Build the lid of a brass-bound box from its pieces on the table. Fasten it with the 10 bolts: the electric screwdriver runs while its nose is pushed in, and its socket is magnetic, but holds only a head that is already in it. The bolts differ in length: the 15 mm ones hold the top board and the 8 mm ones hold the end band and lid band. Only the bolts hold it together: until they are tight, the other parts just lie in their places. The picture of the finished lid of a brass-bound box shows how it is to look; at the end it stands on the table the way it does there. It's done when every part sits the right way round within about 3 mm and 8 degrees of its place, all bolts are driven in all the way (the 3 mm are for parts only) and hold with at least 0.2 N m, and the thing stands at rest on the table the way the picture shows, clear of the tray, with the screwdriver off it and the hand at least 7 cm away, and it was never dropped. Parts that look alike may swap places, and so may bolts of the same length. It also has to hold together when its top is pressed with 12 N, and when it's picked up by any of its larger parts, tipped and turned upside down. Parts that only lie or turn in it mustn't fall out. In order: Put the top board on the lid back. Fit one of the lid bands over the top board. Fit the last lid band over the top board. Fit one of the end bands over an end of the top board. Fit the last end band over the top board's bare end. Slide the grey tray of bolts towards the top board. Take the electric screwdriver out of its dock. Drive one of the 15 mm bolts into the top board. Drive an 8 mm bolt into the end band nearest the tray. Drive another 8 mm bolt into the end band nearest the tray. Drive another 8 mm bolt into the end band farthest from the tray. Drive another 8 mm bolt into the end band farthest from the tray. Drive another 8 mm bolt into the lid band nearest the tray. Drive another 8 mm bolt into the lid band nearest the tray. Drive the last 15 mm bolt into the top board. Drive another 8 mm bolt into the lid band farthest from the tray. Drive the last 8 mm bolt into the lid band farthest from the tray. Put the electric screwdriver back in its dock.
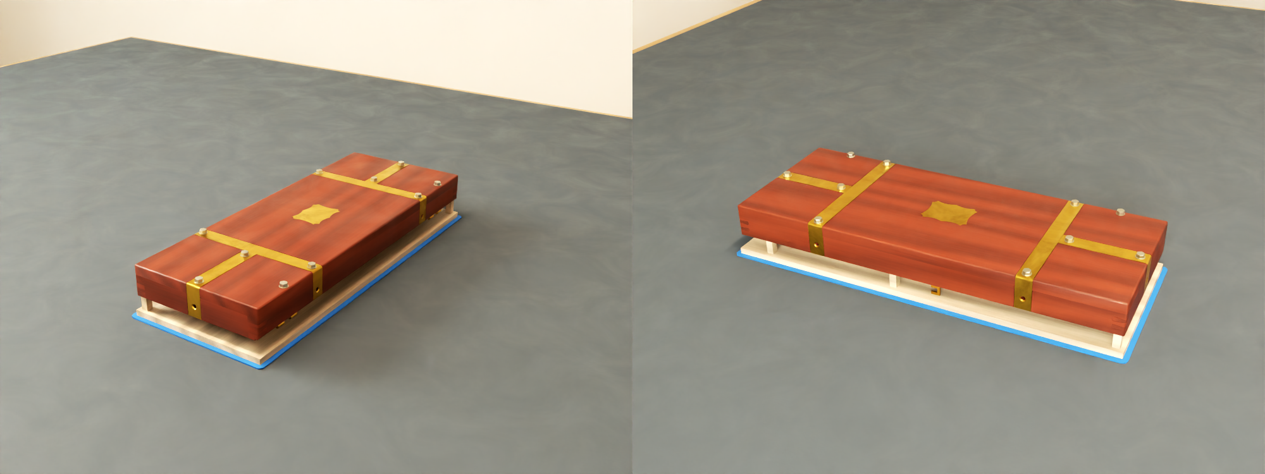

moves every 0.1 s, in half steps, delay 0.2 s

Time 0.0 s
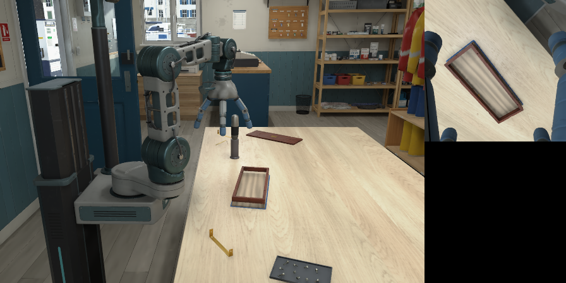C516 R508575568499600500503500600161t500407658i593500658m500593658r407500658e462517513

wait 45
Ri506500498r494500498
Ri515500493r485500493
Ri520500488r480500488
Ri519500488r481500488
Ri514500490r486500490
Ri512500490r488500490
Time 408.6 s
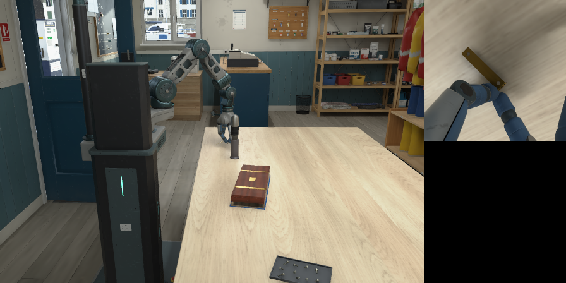C516 R519640733500600500598500518000t500494658i615500645m500509658r384500645e481518710

R489476494t500491500i508500493m500507500r491500493
R481472479t500492500i507500494m500507500
R480472475r495500496
R484474477t500498500
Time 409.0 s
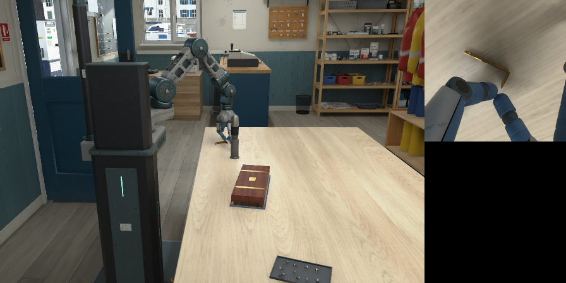C516 R517636733500600500598500518007t500487657i621500641m500513657r379500641e477514709

R491486487
R496496496
R500500500
hold
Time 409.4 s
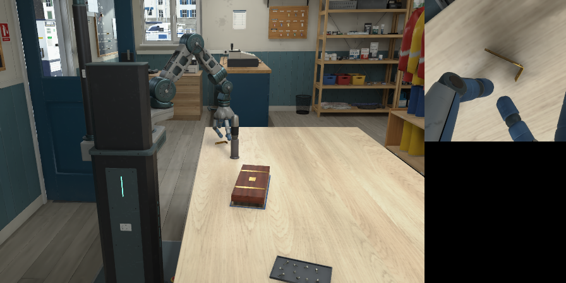C516 R514632729500600501598500518013t500484658i624500638m500516658r376500638e474511706

hold
hold
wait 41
R503506509500490500500
R508514520500476500500
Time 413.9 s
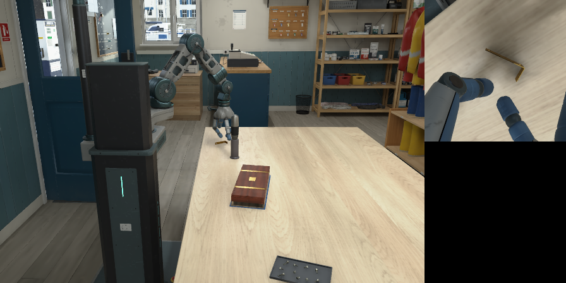C516 R514632729500600500598500518014t500484658i624500638m500516658r376500638e474511706

R512520527500466500500
R514520530500464500500
R512520527500468500500
R510520523501474499500
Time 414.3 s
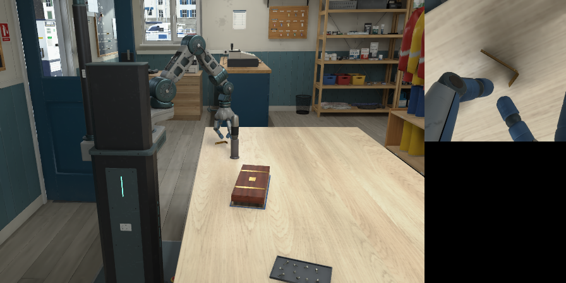C516 R516635734500600500593500536014t500484658i624500638m500516658r376500638e478515710

R508520514503484500500
R504520507501492501500
R501520501500498500500
R500520500
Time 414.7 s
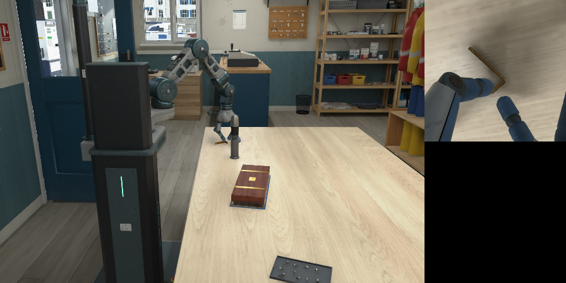C516 R518639738499600501586500551014t500484658i624500638m500516658r376500638e481518712

R499512499
hold
R500500500
hold
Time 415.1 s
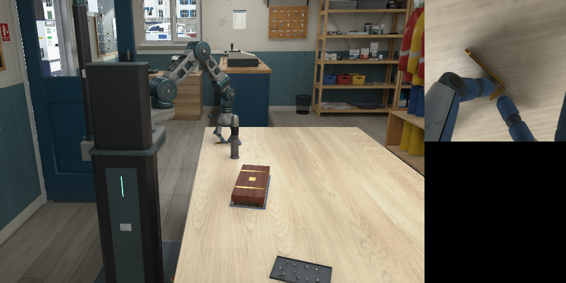C516 R518643738499600501586500551014t500484658i624500638m500516658r376500638e482520713

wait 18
Rt500505500m500495500
hold
Rt500505500m500495500
Rt500505500m500495500
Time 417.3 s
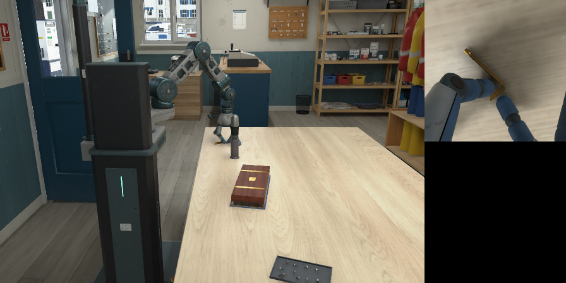C516 R518643738500600501586500551007t500487658i624500638m500513658r376500638e482520713

Rt500505500m500495500
Rt500501499m500498499
Rt500504497i498500502m500494496r502500501
Ri495500504r505500504
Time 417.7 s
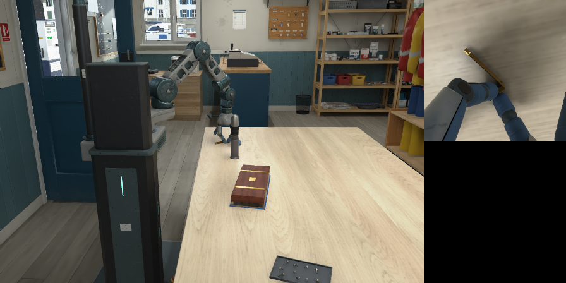C516 R518642738500600501586500551000t500492658i624500638m500509658r376500638e482520713

Ri494500506r507500506
Ri493500506m500495498r507500505
Rt500503499i493500505r507500505
Ri496500503r507500505
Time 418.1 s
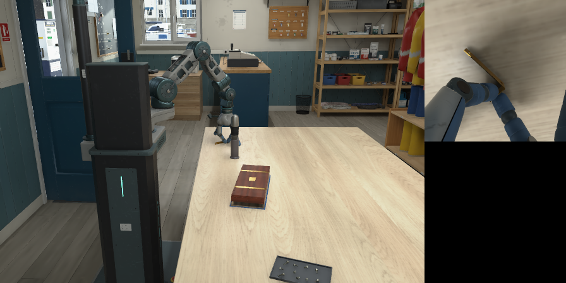C516 R518643738500600501586500551000t500492657i618500643m500508657r383500644e482520713

Ri497500502
Ri495500503r505500503
Rr504500503
Ri495500503
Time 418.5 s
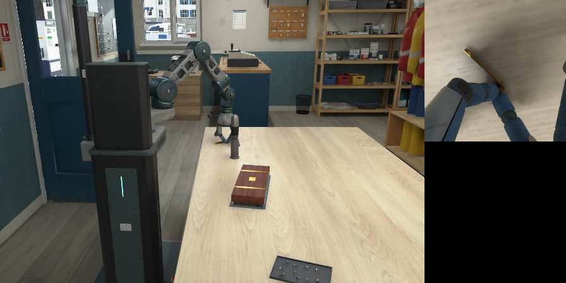C516 R518643738500600501586500551000t500492657i612500647m500508657r390500649e482520713

Ri497500502
Rr501500501
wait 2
Rr500500499
Rr499500499
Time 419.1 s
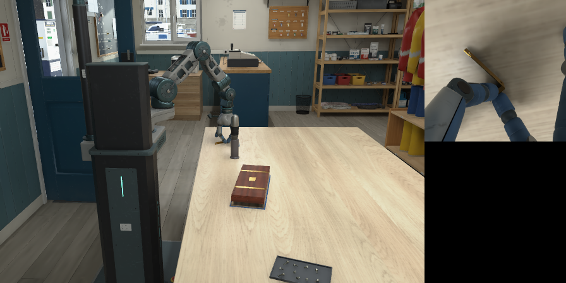C516 R518643738500600501586500551000t500492657i607500651m500508657r392500650e482520713

Rr501500500
hold
R500490500
R500472500
R500454500
R500440500r499500500
R499430501
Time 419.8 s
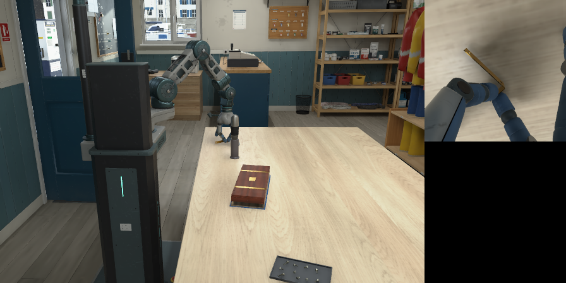C516 R518639738500600501586500551000t500492657i607500651m500508657r394500651e479517711

R497426503
R499420501
R501412501
R503404500
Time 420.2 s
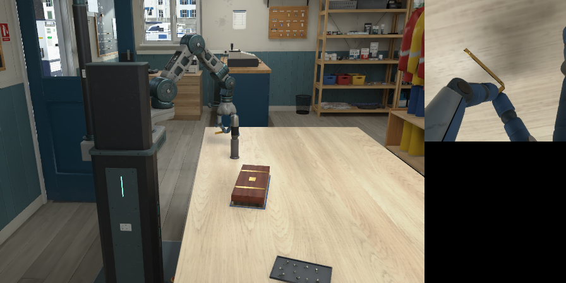C516 R518624738500600501586500551000t500492657i607500651m500508657r393500651e472509707

R503402500
R503400500
R499400499
R499406490499498501500m500495497
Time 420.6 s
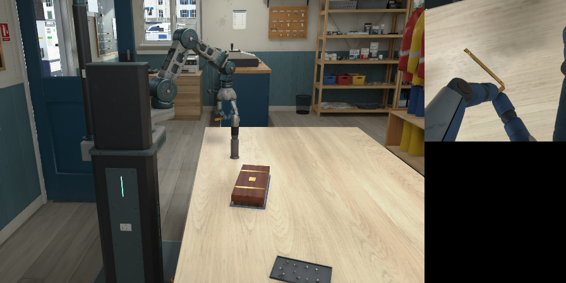C516 R518603738500600501586499551000t500492657i607500651m500508657r393500651e464503701

R502416479499496501500
R511438459500492500500
R519466436500486500500
R524488415499482501500
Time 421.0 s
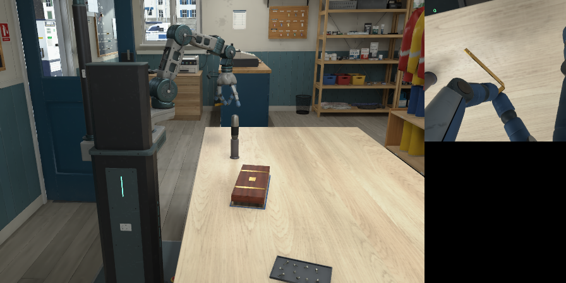C516 R518584735500600501585499553000t500492657i607500651m500508657r393500651e459500696

R527496406499482501500
R528498403499480501500
R528500401500480500500
R528502401500480500500
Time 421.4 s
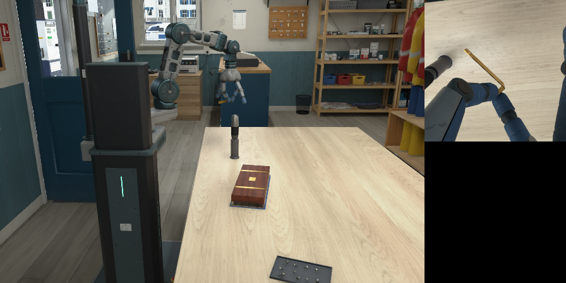C516 R523581717500600501577500563000t500492657i607500651m500508657r393500651e460498687

R526502402499480501500
R525500403499480501500
R526500402500480500500
R528500401499480499500
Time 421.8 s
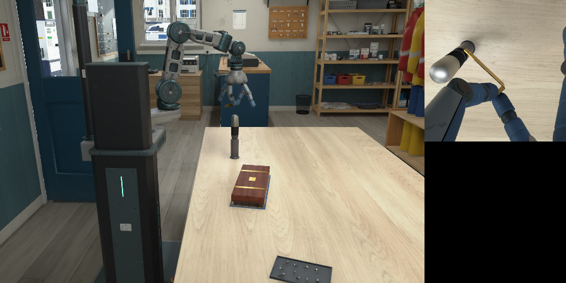C516 R529582696499600501567500575000t500492657i607500651m500508657r393500651e462497678

R529498402499480499500
R528498403500482500500e524500453
R526500405499482501500
R526500405497480500500
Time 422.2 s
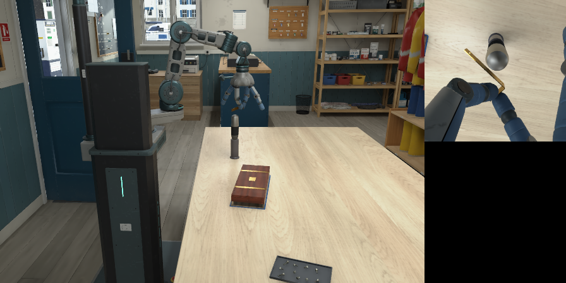C516 R535581675500600501555499584000t500492657i607500651m500508657r393500651e466497669

R526500408499480499500
R526498402500480500500
R526498399500480500500
R526500402499480499500
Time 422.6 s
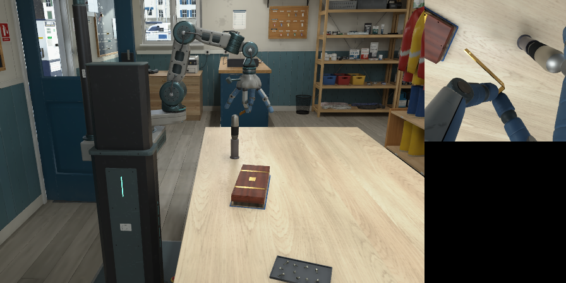C516 R541581655499600501542500591000t500492657i607500651m500508657r393500651e473498660

R525500403499480499500
R523506410499482499500
R521516423500486500500
R516532447500490500500
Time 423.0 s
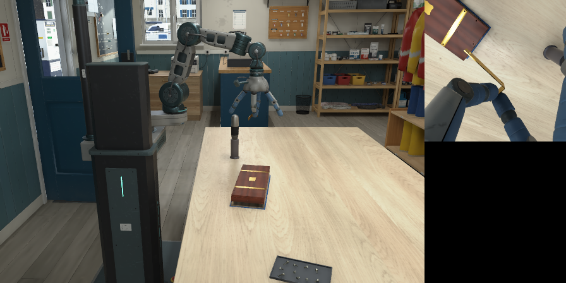C516 R546581634499600501527500596000t500492657i607500651m500508657r393500651e479500649

R510550469499494499500
R505564487
R500572497
R500574500
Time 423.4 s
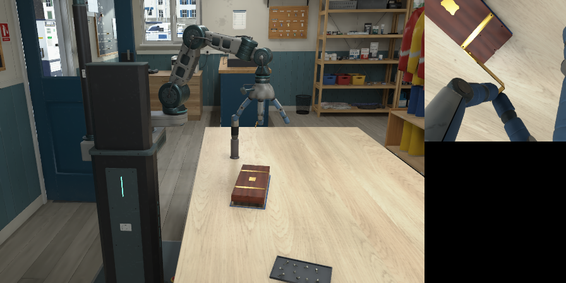C516 R549590624499600501521499598000t500492657i607500651m500508657r393500651e485503644

R501576499
R500576500
R499574501
R497570500
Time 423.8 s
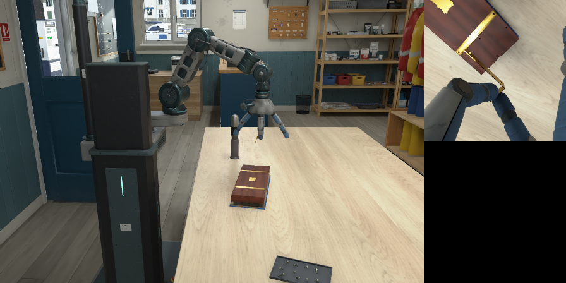C516 R550606623499600501521500598000t500492657i607500651m500508657r393500651e491506642

R497568500
R497562500
R499552501
R500534503
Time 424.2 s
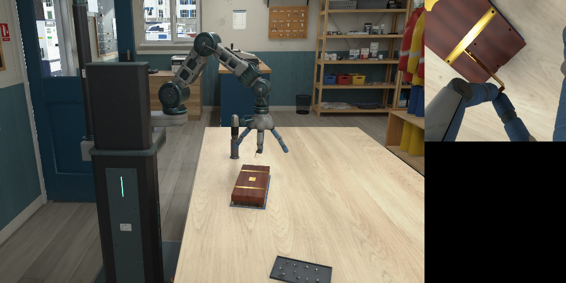C516 R549621623499600501521500598000t500492657i607500651m500508657r393500651e497511641

R501514501
hold
hold
hold
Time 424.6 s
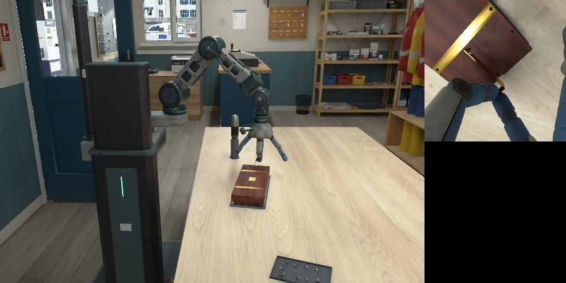C516 R549627624499600500521500598000t500492657i607500651m500508657r393500651e499513640

hold
hold
Rt500504498
hold
hold
Rt500503498
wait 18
R497502500499500496500
R494508503498498483500
R490510504495498474500
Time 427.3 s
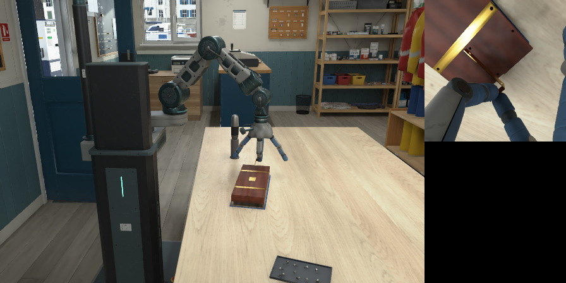C516 R549627624500600500521500598000t500492657i607500651m500508657r393500651e499512640

R487510504494498473500
R491510503497498479500
R496508501499500487500
R497506500
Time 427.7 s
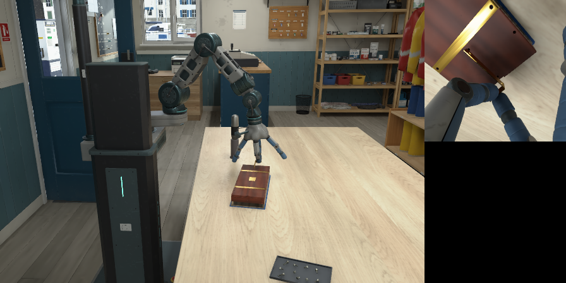C516 R548629624517599497520499598000t500492657i607500651m500508657r393500651e494509641

R497506500
hold
R500502500
hold
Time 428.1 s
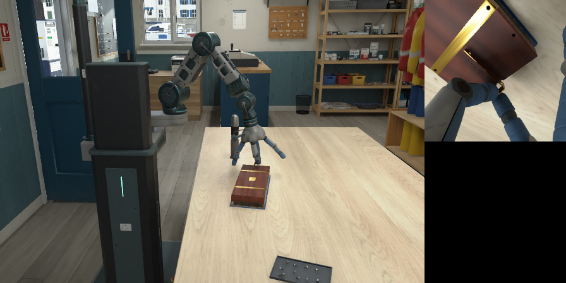C516 R547631624521598497520499598000t500492657i607500651m500508657r393500651e494509641

hold
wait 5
Rt500502499m500498499
Rt500499500m500499500
Rt500498500m500502500
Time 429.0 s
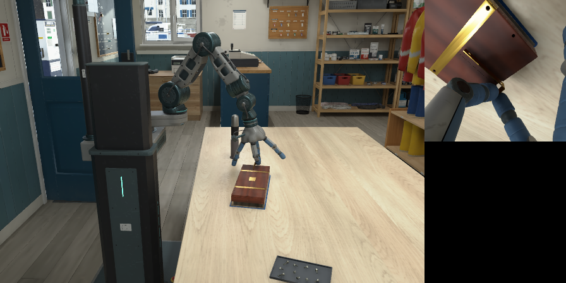C516 R548631624520598497520499598000t500492657i607500651m500508657r393500651e494509641

Rt500498500m500502500
hold
Ri501500499r499500499
Rt500499500i508500495m500501500r492500494
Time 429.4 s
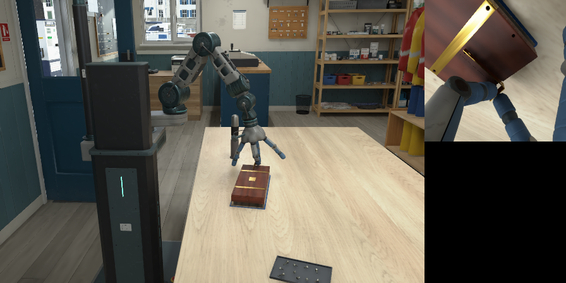C516 R548631624521598497520499598001t500490657i607500651m500510657r393500651e494509641

Ri510500494m500501500r490500493
hold
hold
Ri501500499r499500499
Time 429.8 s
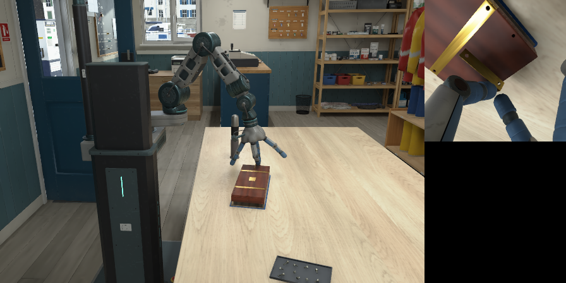C516 R548631624521598497520499598003t500489657i616500645m500511657r384500645e494509641

Ri501500499
Ri501500499
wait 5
R503500500
R504502499
R504502499i501500499r498500499
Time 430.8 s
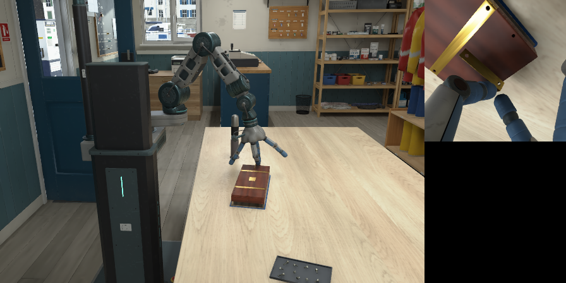C516 R548631624520598497520499598003t500489657i618500644m500511657r383500644e494509641

R503500500i503500497r496500497
R503500500t500499500i504500496m500501500r495500496
R503500500i504500496r496500496
R504500499i503500497r497500497
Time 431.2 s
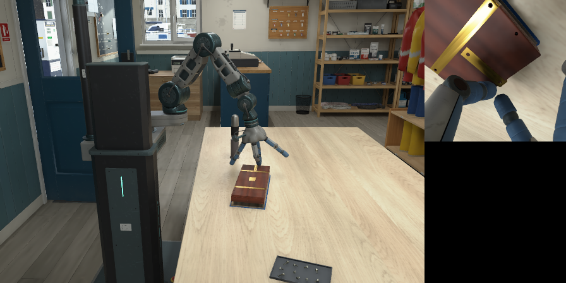C516 R549631624521598497520499598003t500489657i620500642m500511657r380500642e494510641

R504498499t500500501i502500498r498500498
R507496499
R509490497t500504500i501500499m500496500r499500499
R510480499t500505500i501500499
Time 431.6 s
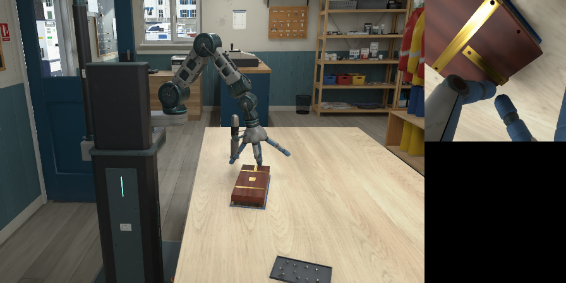C516 R549631624520598497520499598005t500488657i623500639m500512657r377500639e495510641

R503474506501500507500t500505500m500496500
R492474518504500519500t500501500m500499500
R485476525505502526500t500508495i498500502m500487493r502500502
R484478523505502528500t500518488i495500505m500473482r505500504
